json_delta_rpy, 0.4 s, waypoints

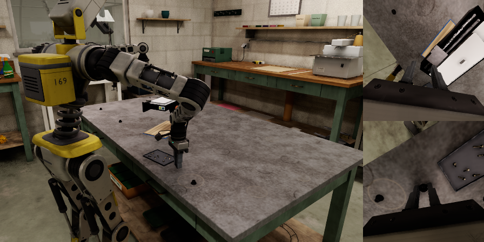R 284 -317 785, -1 1 -100, 50 86 0, 22. L 552 129 1037, -1 1 -100, 54 -84 -1, 38. Base. Camera -549 -944 1336, 76 56 -32, 59 -81 0

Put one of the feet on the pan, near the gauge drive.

{"right": {"position": {"x": 17.8, "y": 76.2, "z": 60.3}, "rotation": {"roll": 0.0, "pitch": -0.1, "yaw": 0.0}, "grip": 0.11}, "left": {"position": {"x": -97.9, "y": 83.1, "z": 10.2}, "rotation": {"roll": -0.1, "pitch": -0.4, "yaw": -8.3}}, "base": {"forward": 0.0, "left": 0.1, "turn_left": 0.0}}
